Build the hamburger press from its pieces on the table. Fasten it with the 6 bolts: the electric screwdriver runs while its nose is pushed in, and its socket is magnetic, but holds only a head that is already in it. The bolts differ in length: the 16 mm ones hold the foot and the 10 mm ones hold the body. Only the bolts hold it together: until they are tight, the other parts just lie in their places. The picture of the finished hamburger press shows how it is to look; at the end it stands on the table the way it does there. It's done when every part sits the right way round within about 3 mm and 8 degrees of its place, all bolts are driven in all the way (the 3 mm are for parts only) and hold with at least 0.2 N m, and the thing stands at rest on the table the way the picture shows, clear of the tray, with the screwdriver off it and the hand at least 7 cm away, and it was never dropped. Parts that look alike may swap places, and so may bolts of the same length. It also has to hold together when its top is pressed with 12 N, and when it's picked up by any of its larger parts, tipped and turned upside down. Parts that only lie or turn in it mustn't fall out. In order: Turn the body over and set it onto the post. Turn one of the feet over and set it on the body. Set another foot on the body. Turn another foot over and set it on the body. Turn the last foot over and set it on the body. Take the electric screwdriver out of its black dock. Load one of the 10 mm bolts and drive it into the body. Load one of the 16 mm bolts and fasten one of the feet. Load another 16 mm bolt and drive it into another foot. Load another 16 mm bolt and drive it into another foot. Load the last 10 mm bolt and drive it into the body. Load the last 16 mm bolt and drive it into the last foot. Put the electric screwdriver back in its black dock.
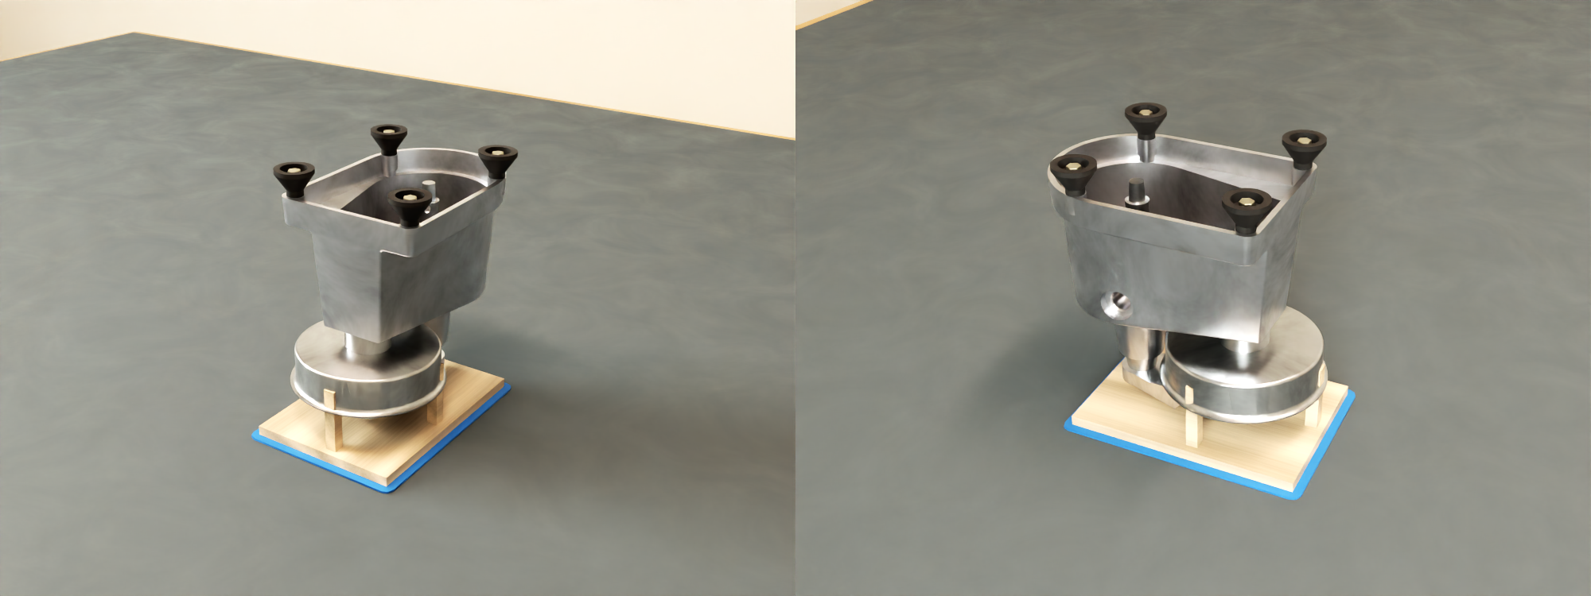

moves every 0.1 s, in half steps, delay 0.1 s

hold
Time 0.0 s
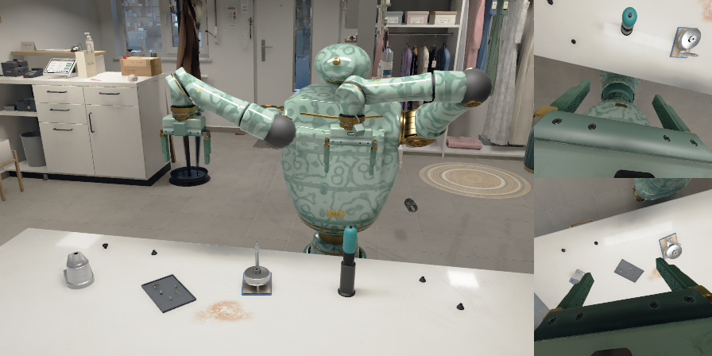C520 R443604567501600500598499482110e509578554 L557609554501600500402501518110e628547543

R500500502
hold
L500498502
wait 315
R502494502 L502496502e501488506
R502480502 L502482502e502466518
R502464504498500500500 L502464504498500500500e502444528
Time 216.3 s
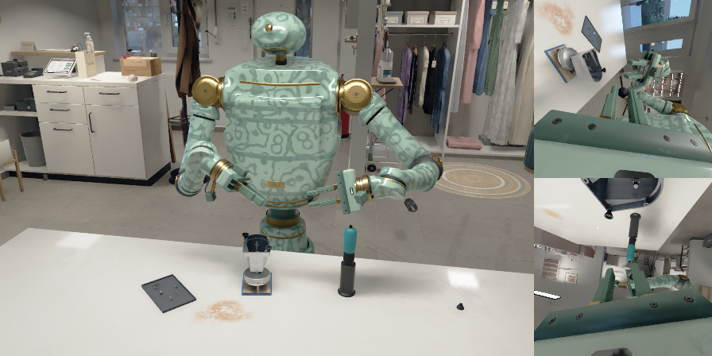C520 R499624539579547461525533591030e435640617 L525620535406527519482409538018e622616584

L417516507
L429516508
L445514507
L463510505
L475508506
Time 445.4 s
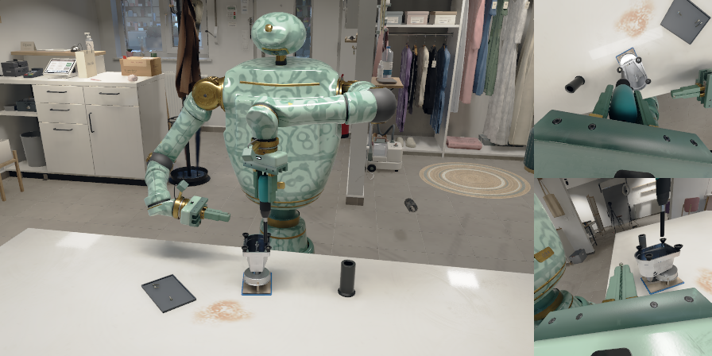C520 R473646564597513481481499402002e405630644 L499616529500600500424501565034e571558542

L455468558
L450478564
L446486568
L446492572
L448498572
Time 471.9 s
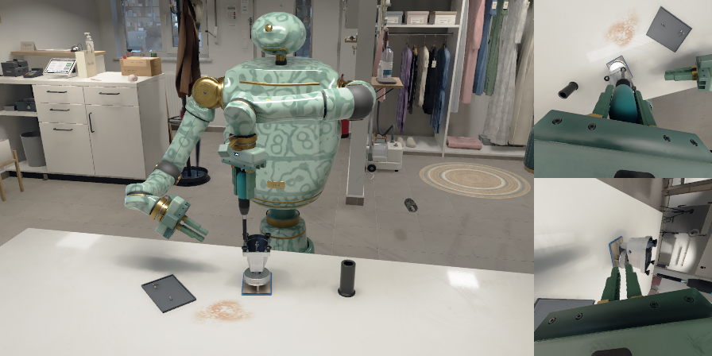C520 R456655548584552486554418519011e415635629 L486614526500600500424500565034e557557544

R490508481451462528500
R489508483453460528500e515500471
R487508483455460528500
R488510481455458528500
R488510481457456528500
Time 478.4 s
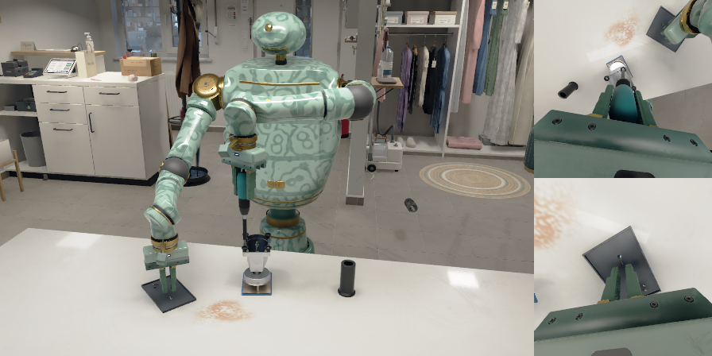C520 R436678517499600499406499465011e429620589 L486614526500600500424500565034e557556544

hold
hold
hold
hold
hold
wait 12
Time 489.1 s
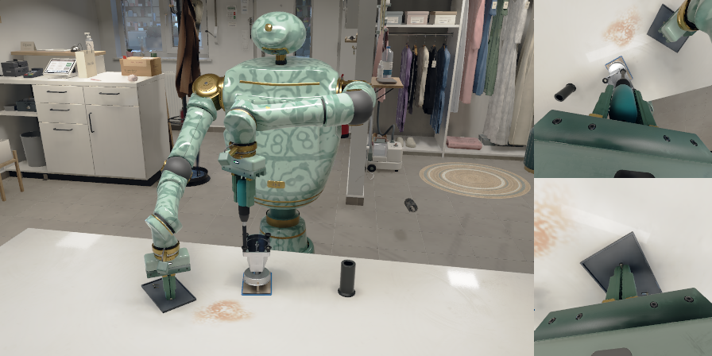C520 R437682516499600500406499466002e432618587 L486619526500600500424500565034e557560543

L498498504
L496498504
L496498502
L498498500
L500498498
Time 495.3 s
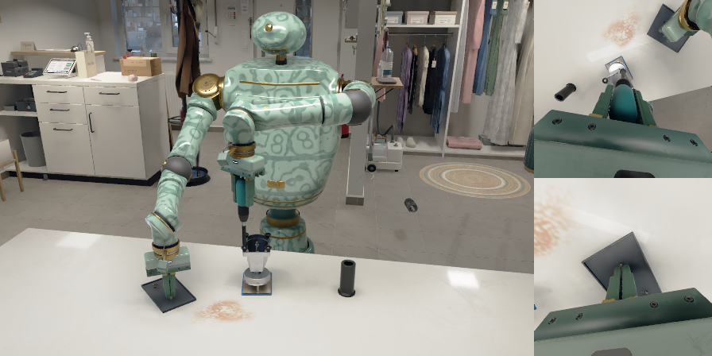C520 R437681515499600500406499466002e431618587 L486619526501600499424501565034e556560544

R505464510500512496500 L500510500
R505464514501520494500 L500510500
R508470521501532490500
R514478523501546486500
R514486521503556484500
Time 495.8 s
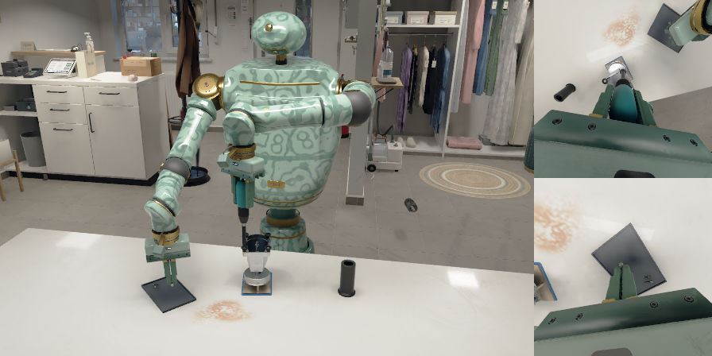C520 R438672518504600499402503480002e429621591 L486620526501600500424501565034e556560544

R514488519506562482500e504522522
R514488519508564481500 L498508500
R514490521508564481500
R514490521510566481500
R514490521514564479500 L498508502
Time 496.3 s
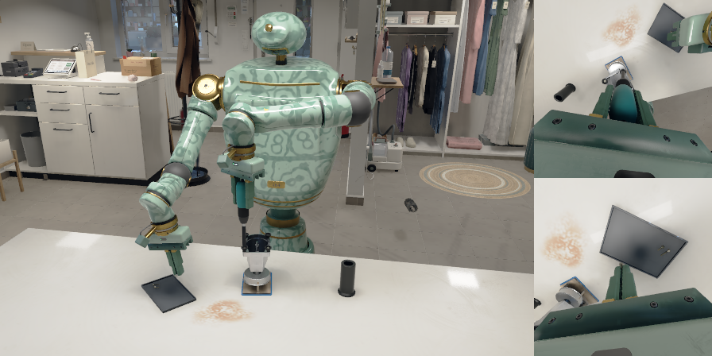C520 R442668524519598496409519536002e429627597 L485621526501600500424501565034e555560544

R514490519516564479500e504516520
R512490519518562479500 L498508500
R512490519520562478500 L498508500
R510490519520560478500
R510490521522560478500e498514524 L498508502
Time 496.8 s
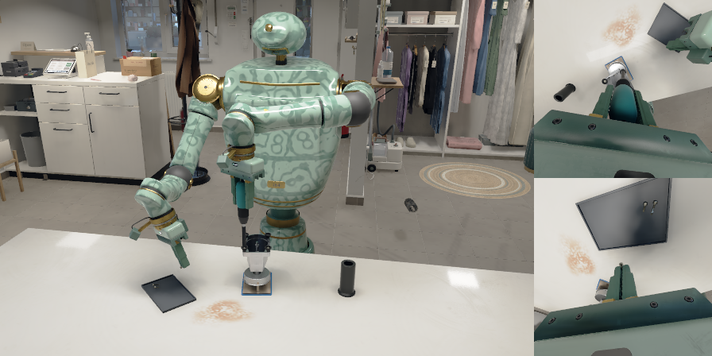C520 R446666529535593494450524583002e429631603 L485621526501600500424501565034e555561544

R512488521524560478500
R514488521528558476500 L498508500
R512490519530556476500
R512490519530556474500e494508522 L498508500
R512490521532556475500
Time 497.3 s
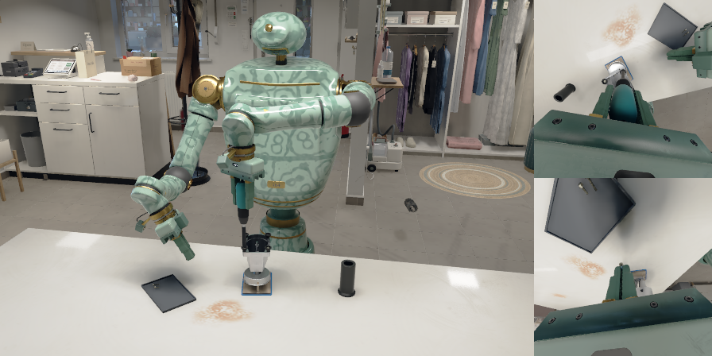C520 R449663534550586491505507600002e427634610 L485621526501600500424501565034e555561544

R512488521534554475500
R512488521536552475500 L500508500
R512488521538550475500e490506525
R512488521540550473500 L498508500
R510486519540548473500
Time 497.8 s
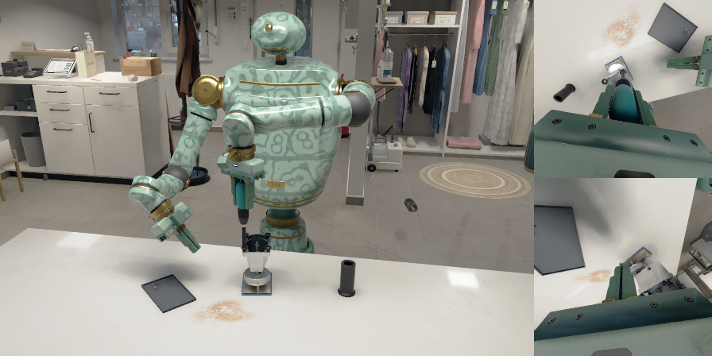C520 R452660540564576489550470581002e424636617 L486621526501600500424501565034e556561544

R510486519542546474500 L500508500
R510488521544544474500e488502525
R510488519547544472500 L500508500
R512488519547542472500
R512488521547540472500 L498508502
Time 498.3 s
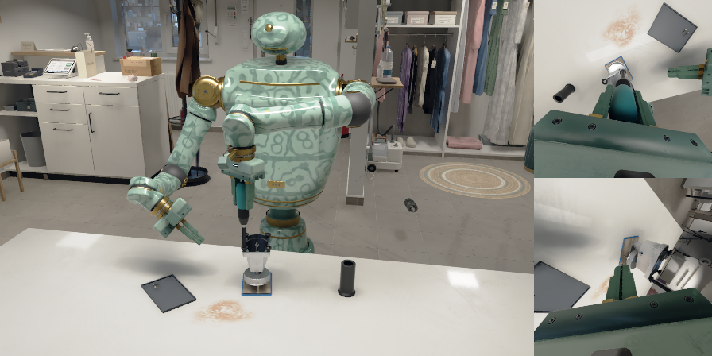C520 R454657546576564486564432535002e420636624 L486621526501600500424501565034e556561544

R512488521549538472500e492502527
R512488519551536472500
R510488519553534472500 L500508500
R510488521553532472500e488498525
R510486521553530470500
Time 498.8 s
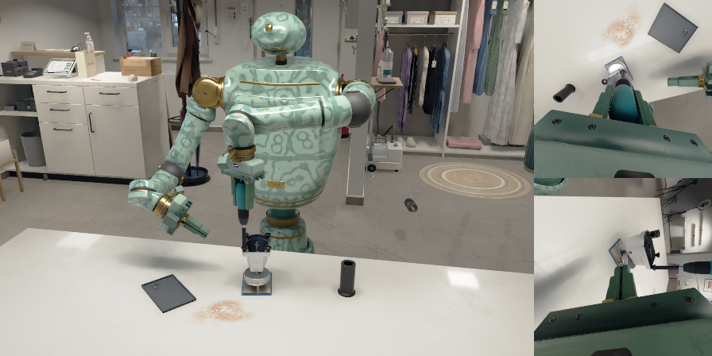C520 R458654552585550484546414478002e417636632 L486621526501600500424501565034e556561544

R512486521555528471500
R512486521557526471500e488496525
R510486521557524471500 L498508500
R510486521557522471500
R510486521559520471500e490494525
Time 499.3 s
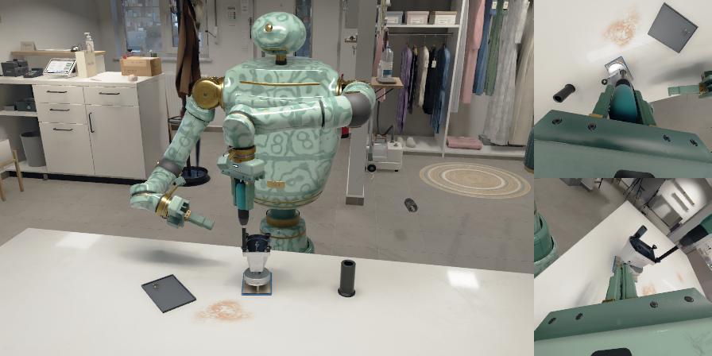C520 R461650558593533483509435425002e412635640 L486622526501600500424501565034e556561544

R510486519559518471500 L498508502
R510486519557516473500
R515488517552514474500
R519490516544510478500 L498508500
R523494510534506483500e507504511
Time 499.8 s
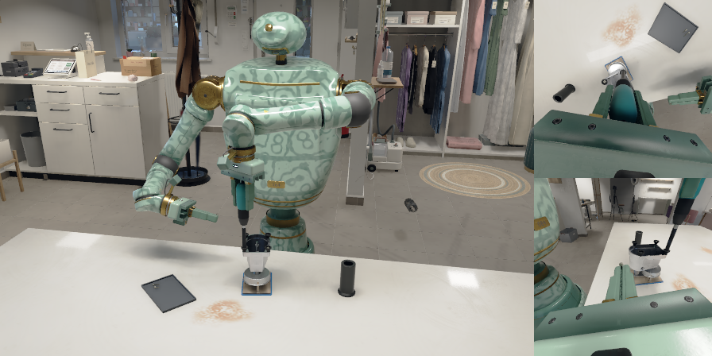C520 R465646563597518481484482403002e409633645 L485622526501600499424501565034e555561544

R528498504525504488500
R530500499513502493500
R526502496504502496500
R518502496
R512502497
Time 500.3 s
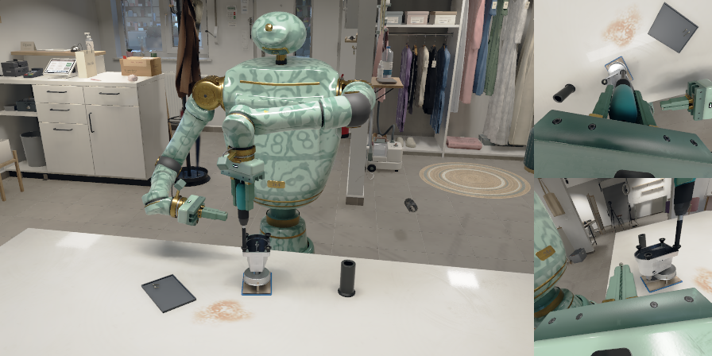C520 R472646564597513481481499402002e413635645 L485622526501600500424501565034e555561544

hold
R502500498
hold
hold
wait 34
L500500502
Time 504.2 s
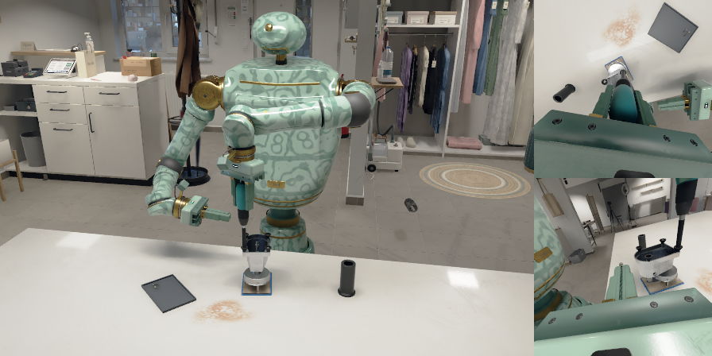C520 R473646564597513481481499402002e413635645 L485622526501600500424501565034e555561544

L498492504
L495478510
L492466519
L487452539502500502500
L483452553
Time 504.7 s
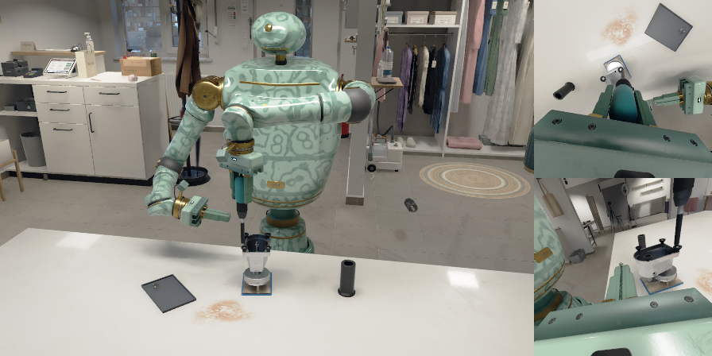C520 R473646563597513481481499402002e413635645 L484616529500600500424500565034e556558544

L478462566
L473474578
L471486584
L473492584502500500500
L478496572
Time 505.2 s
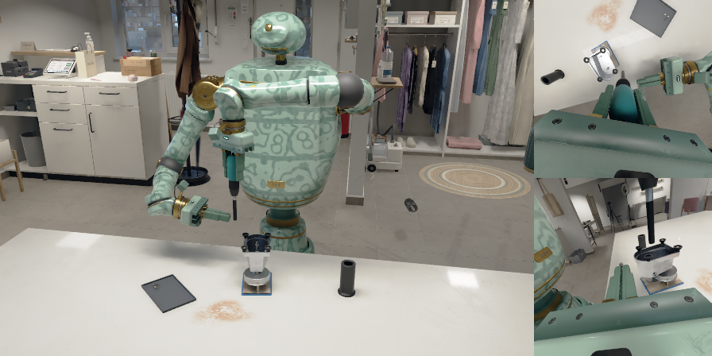C520 R473646563597513481481499402002e413635645 L478609549500600500424501565034e551550547

L483498557
L489500539
L494498526
hold
L500498504
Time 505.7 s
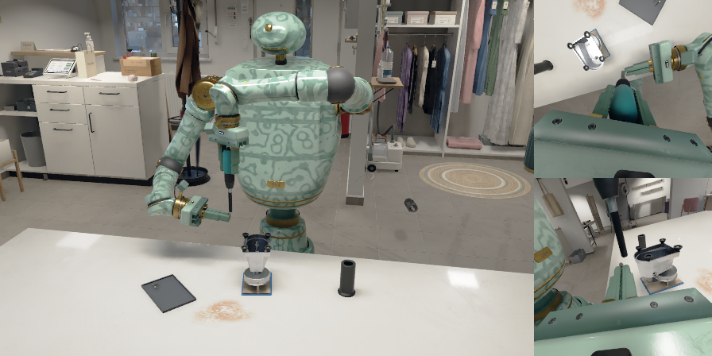C520 R473646563597513481481499402002e413635645 L474609560500600500424500565034e546547549

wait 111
L500498502
L498498504
L497500508
L497502510
L497502508
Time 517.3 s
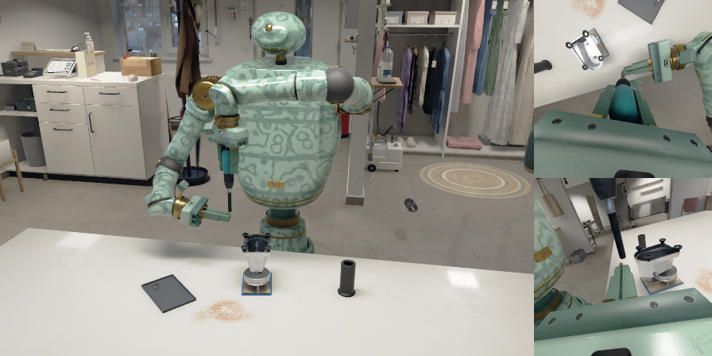C520 R473646563597513481481499402002e413635645 L474610561500600500424500565034e545547549

L497504506
L498504504
L500504504
L502504502
L502504502
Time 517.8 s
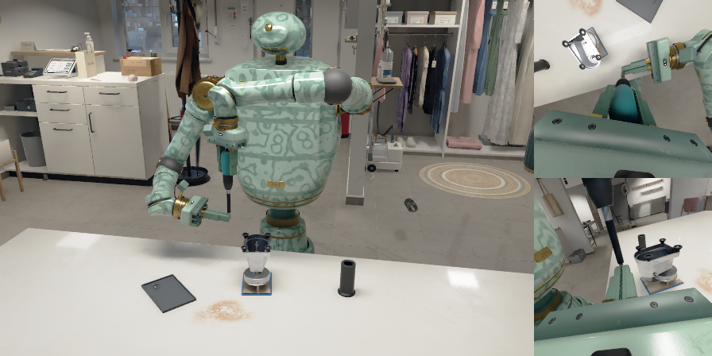C520 R473646563597513481481499402002e413635645 L473611562500600500424500565034e544548549

L502504500
L502506500
L502506500
L504506500
hold
